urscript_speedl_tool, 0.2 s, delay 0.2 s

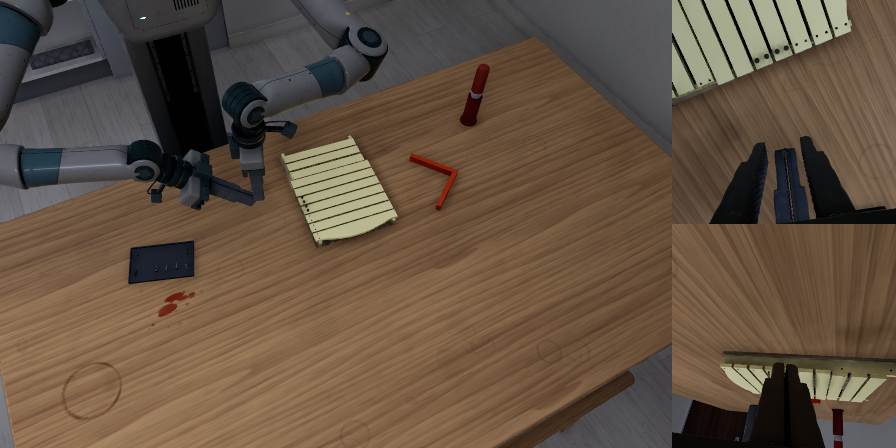R -187 1055 798, 78 62 10, -13 0 99, 2. L -162 1017 801, 0 100 0, 13 0 -99, 36. Base. Camera 1133, 2 82 57, 100 -2 0

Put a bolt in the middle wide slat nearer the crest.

speedl(in_tool([0.000, 0.000, 0.000, 0.00, 0.00, 0.00]), a=5) # right
rq_move(255) # right
speedl(in_tool([-0.004, -0.005, 0.015, 0.00, 0.00, 0.00]), a=5) # left
rq_move(212) # left
set_base([0.000, 0.000, 0.00])
